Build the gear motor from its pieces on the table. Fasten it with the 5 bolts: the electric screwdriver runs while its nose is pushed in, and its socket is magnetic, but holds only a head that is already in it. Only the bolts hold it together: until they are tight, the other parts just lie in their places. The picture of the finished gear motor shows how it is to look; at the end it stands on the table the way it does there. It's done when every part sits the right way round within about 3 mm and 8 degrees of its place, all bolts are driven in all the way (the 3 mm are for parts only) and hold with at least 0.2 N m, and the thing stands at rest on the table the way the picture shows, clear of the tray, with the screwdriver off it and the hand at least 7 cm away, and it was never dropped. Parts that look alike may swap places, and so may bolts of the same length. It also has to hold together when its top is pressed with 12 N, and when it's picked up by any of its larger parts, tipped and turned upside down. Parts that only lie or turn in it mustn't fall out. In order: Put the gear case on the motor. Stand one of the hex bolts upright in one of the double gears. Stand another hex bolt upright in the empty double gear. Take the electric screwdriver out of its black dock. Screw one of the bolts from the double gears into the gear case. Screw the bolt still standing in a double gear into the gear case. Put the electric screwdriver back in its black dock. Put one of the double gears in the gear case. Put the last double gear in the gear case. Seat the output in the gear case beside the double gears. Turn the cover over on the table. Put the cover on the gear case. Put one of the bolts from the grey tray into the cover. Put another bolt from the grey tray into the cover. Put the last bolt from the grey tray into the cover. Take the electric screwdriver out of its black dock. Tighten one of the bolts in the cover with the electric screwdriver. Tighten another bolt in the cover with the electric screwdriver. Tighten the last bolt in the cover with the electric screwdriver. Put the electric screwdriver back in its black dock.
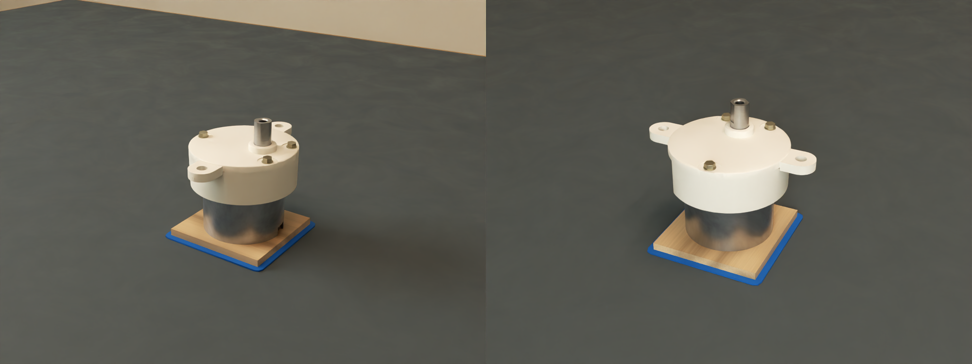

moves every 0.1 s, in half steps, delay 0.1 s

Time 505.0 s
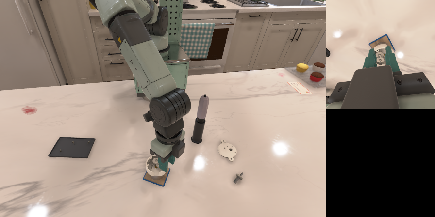C539 R505624329500600501442501418025e466516380

R550498461501460497500e520544478
R552500467501460497500
R555504470502462495500
R560504476502462495500
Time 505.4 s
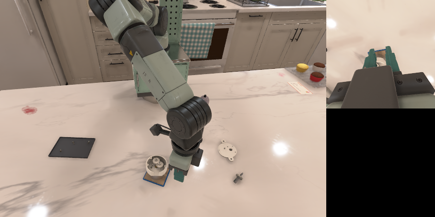C539 R515624322501600503466503406025e469522376

R558506483502462495500
R562506488502460493500
R561508493503462490500
R563510497503462490500
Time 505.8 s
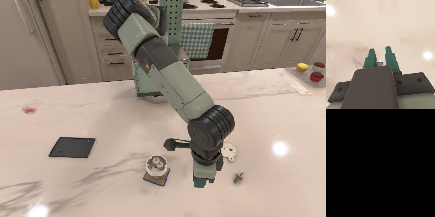C539 R527625319505600506494506400025e477530372

R561512504503462490500
R558512509502462489500
R558514513502464487500e519534493
R555516518502464487500
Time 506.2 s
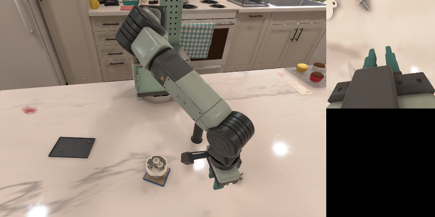C539 R541628320510599511523508403025e484538370

R552518522502464487500
R552520522501464485500
R551520522500466483500
R547524524501468485500
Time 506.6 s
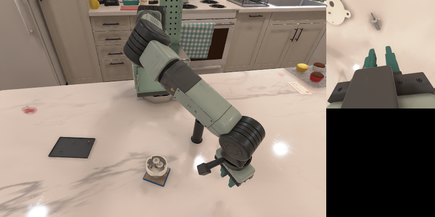C539 R552632324517597515549505413025e488545369

R540530524500472487500
R531534521498482490500
R520532514500492494500
R512528509
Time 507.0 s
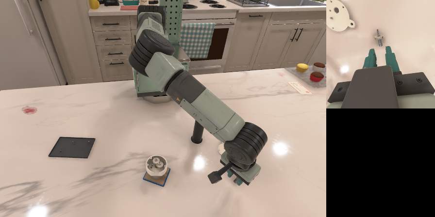C539 R560639330523595519564500423025e491552369

hold
hold
hold
hold
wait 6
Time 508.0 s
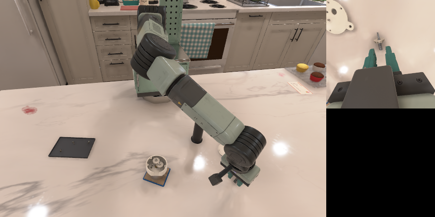C539 R561641330523595519564500423025e491553369

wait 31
R502504499
R505516502
R506524504
R506524504
R503518503
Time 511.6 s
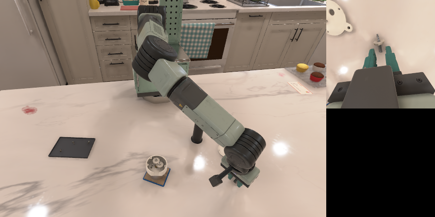C539 R562644330523595519564500423025e492555369

R503512501e498514501
R501508502
R501506502
hold
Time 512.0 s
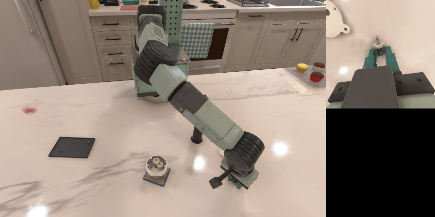C539 R562647331523595519564500423025e493558369

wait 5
R502502499500500500476
hold
hold
R501502502
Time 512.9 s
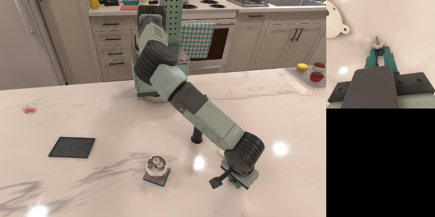C539 R563647331523595519563500423012e493558370

hold
hold
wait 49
R499496503
R499480503
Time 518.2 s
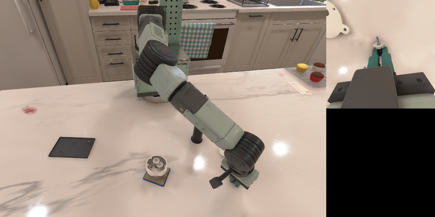C539 R563647331523595519564500423010e493558369

R494464500498500505500
R484458504495504515500
R474464509494508524500
R467470514492508531500
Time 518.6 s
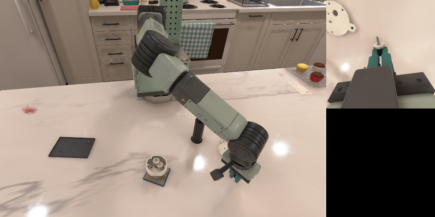C539 R560640332516597516562503421010e492551369

R463474515489510534500
R458476513487510534500
R456476514489510534500
R454478514489510536500e525462510
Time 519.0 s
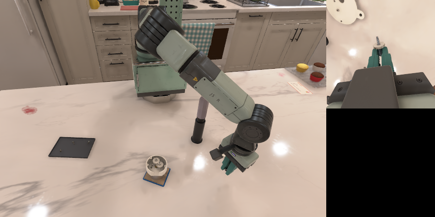C539 R551634335493599507554510417010e496538371

R452478515489512536500
R450480514488512536500
R453480512489510536500
R452482513489510536500
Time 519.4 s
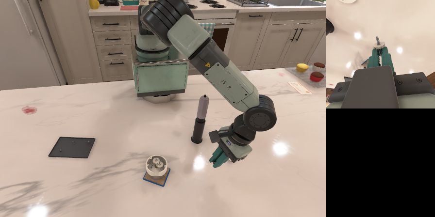C539 R541630338468595500544515411010e501530373

R451482511489510534500
R450482509489510534500
R448482508488510536500
R448484508488510536500e525504506
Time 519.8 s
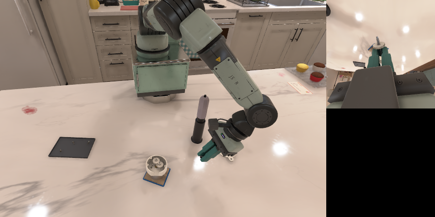C539 R530626340445583496532518407010e508526376

R447484506489510536500
R446484504489510536500
R448484504489508536500
R446484503489508536500
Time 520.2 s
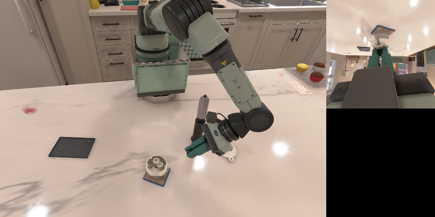C539 R518622341424565495521516404010e513527377

R447486500489508536500
R446488498488508536500
R448488497488508538500
R450490497490508538500
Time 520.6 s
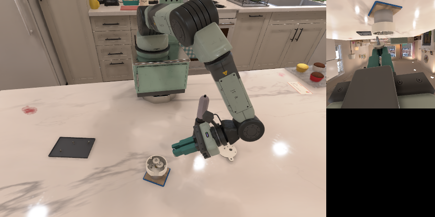C539 R507619341409542495511512401010e517532377

R449492495491508535500
R449494493491506535500e525542504
R452498492491504533500e532544507
R459506491493504528500e529546509
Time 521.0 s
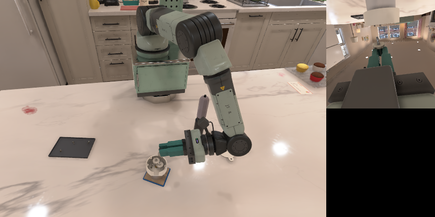C539 R496618340401517498503507400010e522540377

R467514491494504519500e524546506
R483524493497500510500
R493526498e512530504
R498516501
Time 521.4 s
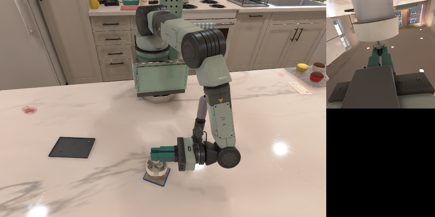C539 R490622338400504499501504400010e527551379

R500504500500500500500
hold
R500500500
hold
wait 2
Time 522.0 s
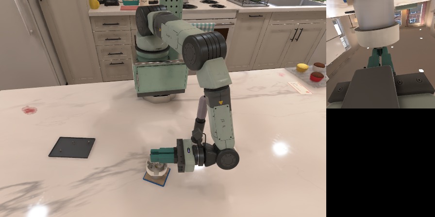C539 R490623338400504499501504400010e528552379

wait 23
R500502500
R500506500500498500500
R500508500500496500500
R500510500
R502512499
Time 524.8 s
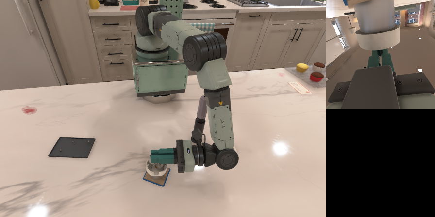C539 R490624338400504497503504400010e528553379

R502512499
R503510501
R501510502
R500508500
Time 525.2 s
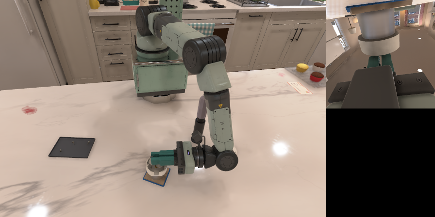C539 R490626338400504498503504400010e528555379

R500504500
R500502500
R500504500
hold
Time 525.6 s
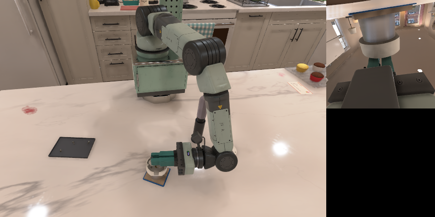C539 R490627339400504498503504400010e528556379

hold
R500500500
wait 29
R500502500
hold
R500502500
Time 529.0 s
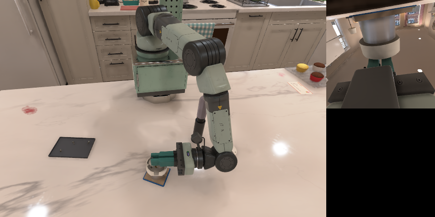C539 R490628339400504498503504400010e528557379

R500502500
R503502501497500503500
R503500501494500506500
R503500503494500506500
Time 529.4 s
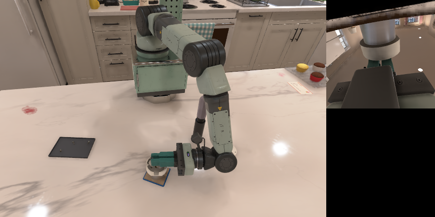C539 R490628339400503498503503400010e528557379

R503500501495500504514
R501500502496500501511
R500500500498500501500
hold
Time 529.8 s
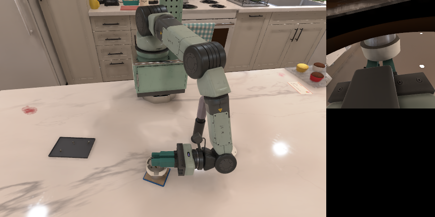C539 R491628339400500497503500400021e529560380

hold
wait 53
R500486500
R501468502
R501464502499502498500
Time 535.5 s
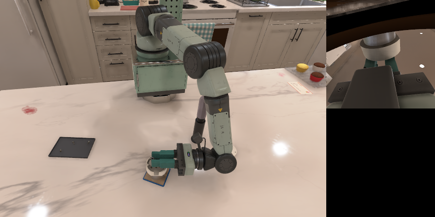C539 R490627339400500497503500400021e529559380

R501470502498504494503
R499482503494508489500
R499492503489512483500
R499498503486516478500
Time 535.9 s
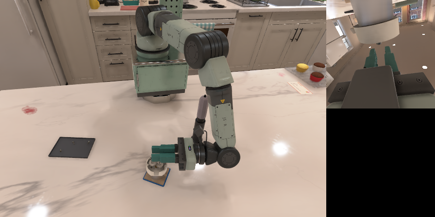C539 R490621340400506502498496400024e528549379

R499500504484518474500
R498500505482520474500
R500500506480522475500
R499500504479522476500
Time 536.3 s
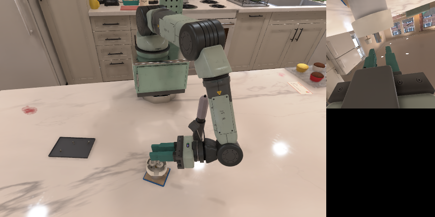C539 R490621340403522512485487402024e524543378

R499498504479522478500
R499500504479524478500
R501500504479524478500
R501498502480524480500
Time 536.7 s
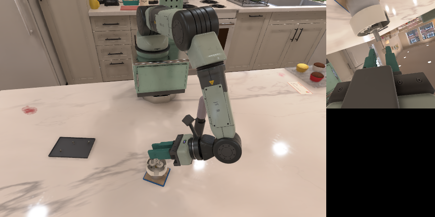C539 R490621342413543524463475411024e516533376

R501498502478524480500
R501500504478524480500e463466498
R499500503478524480500
R501500502479524482500
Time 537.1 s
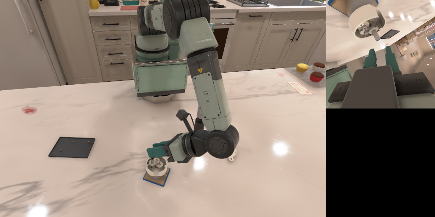C539 R490621342426560530444468423024e508526376

R501498502477526483500
R500498500477526483500
R500500500479524482500
R501500497479526482500
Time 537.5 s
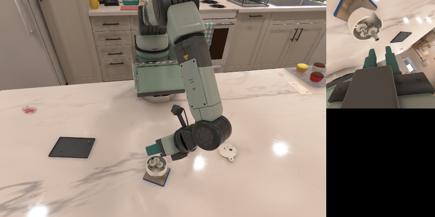C539 R490620342440573531427465441024e502518377

R499500498479526482500
R499500498479526482500
R499500498477526483500
R501500496477524483500
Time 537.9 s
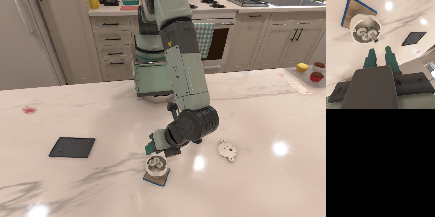C539 R490620342454584529415467460024e497513379

R501502496479524482500
R501504496481526481500
R501504496480526480500
R501504496478524480500
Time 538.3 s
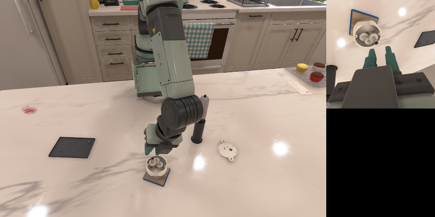C539 R490621341470593522405474482024e490507382

R500502494478524480500
R502504493480524480500
R502504495482524481500
R502504495483522483500
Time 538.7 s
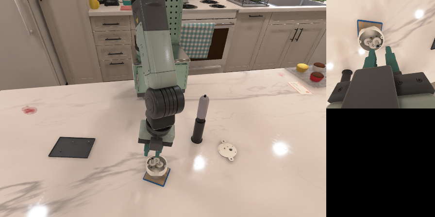C539 R491622340487599510401487503024e483502385

R501504496486518484500
R501510497490510489500
R499518498496506495500
R500516500499502498500
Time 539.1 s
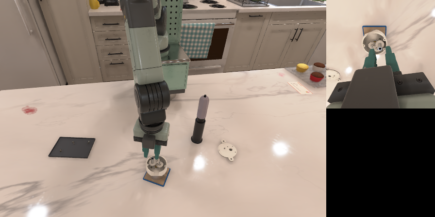C539 R491624339499600500401499517024e478500386

hold
hold
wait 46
R500502500
R500512500
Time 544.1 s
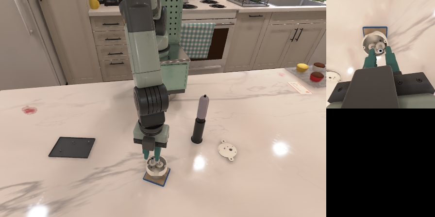C539 R491625339500600500402500518024e478501386

R500522500
R500520500
R500514500
R500510500
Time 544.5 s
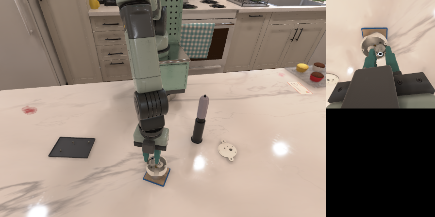C539 R491629339500600500402500518024e478503384

R502508499
hold
hold
R500500500500500500476
hold
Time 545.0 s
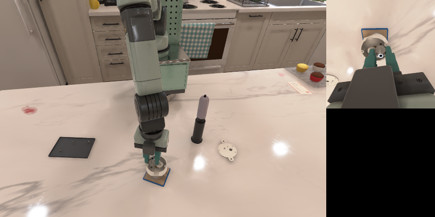C539 R491630339500600500402500518024e479504383

hold
hold
hold
hold
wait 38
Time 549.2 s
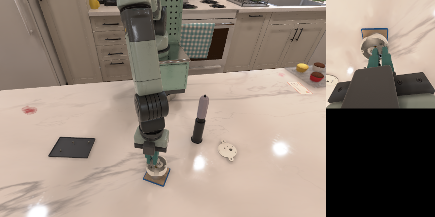C539 R491630339500600500402500518010e479504383

hold
R500498500e492500501
R500496500
R500492500
R499490498
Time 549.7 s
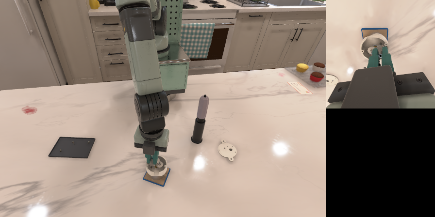C539 R491630339500600500402500518010e478504384

R497492499500486500500
R497496499500458500500
R500498500500436500500
R500500500500426500500
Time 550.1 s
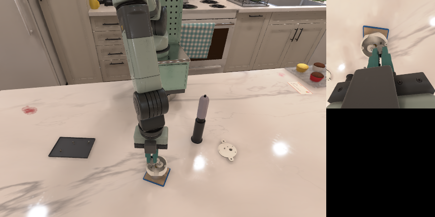C539 R491628339500600500400500497010e476503384

R500500500500424500500
R500500500500426500500
R502500499500426500500
R500500500500424500500
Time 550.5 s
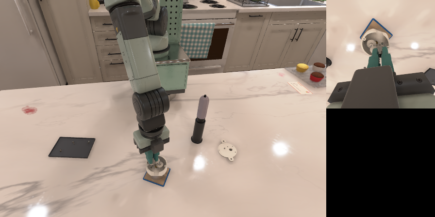C539 R491628339500600500421500438010e469505384

R500500500500426500500
R500500500500426500500e467514501
R499500498501442497500
R499500498506470494500
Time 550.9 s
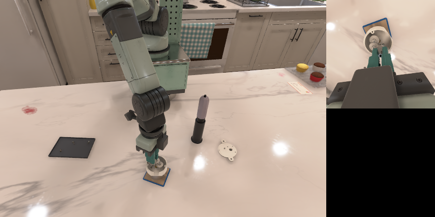C539 R491628339500600501462501408010e462508384

R499500498507490491500
hold
hold
hold
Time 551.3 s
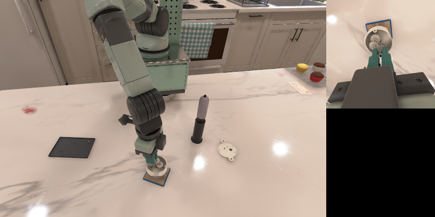C539 R491628339504600504466505406010e458511384

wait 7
R500500500502500499500
hold
hold
hold
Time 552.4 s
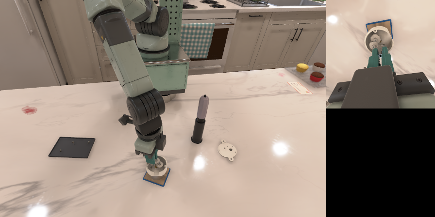C539 R491628339505600505466506406010e458511384

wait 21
R500502500
R500506500
R500506500
R500504500
R500504500
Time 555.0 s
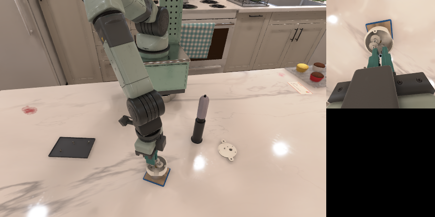C539 R491629339505600505466506406010e458512384

hold
hold
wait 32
R500502500
hold
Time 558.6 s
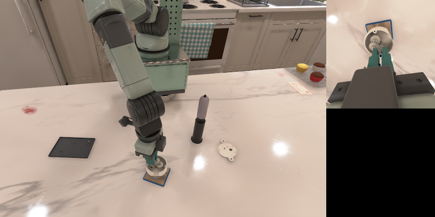C539 R491630339505600505466506406010e458512384

R500502500
R500502500499500503500
R500502500497500503500
R503500501493500505500
